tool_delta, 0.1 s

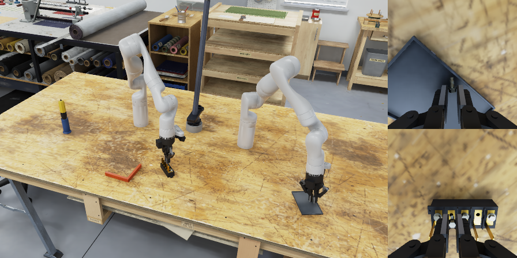R -102 1008 1346, 0 100 0, 46 0 -89, 8. L 576 1045 1124, 13 98 -11, 75 -17 -64, 11. Camera 1078, 2 53 85, 100 -3 0

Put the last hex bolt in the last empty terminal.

R500500500500500500492 L498498498500500500497
